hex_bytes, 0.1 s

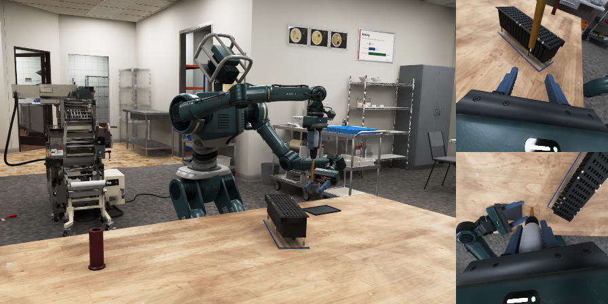R 350 199 1624, -1 100 0, -71 -1 -71, 35. L 368 383 1662, -63 43 -65, -72 0 69, 56. Base. Camera 502, 0 14 99, 100 -2 0

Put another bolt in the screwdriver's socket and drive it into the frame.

800800800800800800FFF7CC84279979766384F2A7800800800
